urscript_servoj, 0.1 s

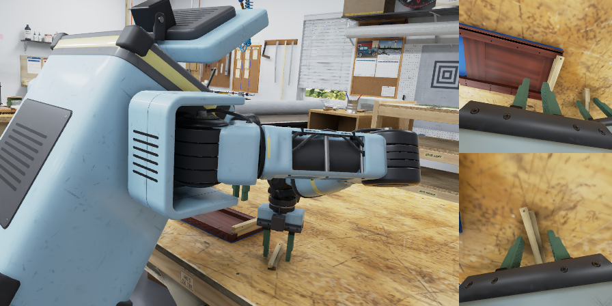R joints 121 36 -111 116 -99 72 52, 430 -143 17, 0 0 -100, 49 -87 -1, 46. L joints 122 23 -96 100 91 -85 -98, 487 60 107, 1 0 -100, 7 -100 0, 24. Torso joints 363. Base. Camera -303 -718 447, 67 71 -19, 73 -68 6
servoj([2.1081, 0.6304, -1.9305, 2.0259, -1.7213, 1.2480, 0.9020]) # right
rq_move(147) # right
servoj([2.1342, 0.3948, -1.6675, 1.7512, 1.5831, -1.4779, -1.7109]) # left
rq_move(199) # left
set_torso([0.363])
set_base([0.000, 0.000, 0.0000])

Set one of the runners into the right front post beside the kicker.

servoj([2.1083, 0.6303, -1.9307, 2.0259, -1.7212, 1.2479, 0.8933]) # right
rq_move(240) # right
